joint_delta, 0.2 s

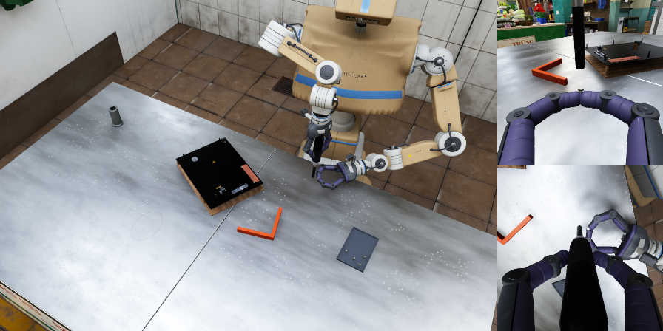R joints 126 -2 -112 80 -70 37 34, 413 -57 232, 1 4 -100, -75 66 2, 22, tips 0 -19 145, 0 20 146. L joints 38 29 -89 98 21 -4 131, 404 -39 79, 53 -84 -10, -85 -53 0, 0, tips 0 7 130, 0 -5 131. Torso joints 449. Base. Camera 1410 -16 1270, -64 -18 -75, -27 96 0

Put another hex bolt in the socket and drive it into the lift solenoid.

R497493506500501498506485t500527487i500459477 L467464504464546527471500t500496497i500507496 B500500500
